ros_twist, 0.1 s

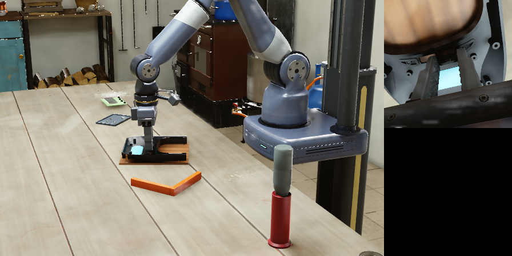R 505 9 37, -3 0 -100, 36 93 0, 26. Base. Camera 966 1583 604, -34 -89 -30, -94 35 -1

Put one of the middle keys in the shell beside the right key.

twist: {linear: {x: -0.003, y: -0.005, z: -0.023}, angular: {x: -0.01, y: 0.03, z: 0.00}}
gripper: {position: 0.023}
cmd_vel: {linear: {x: 0.000, y: 0.000}, angular: {z: 0.00}}
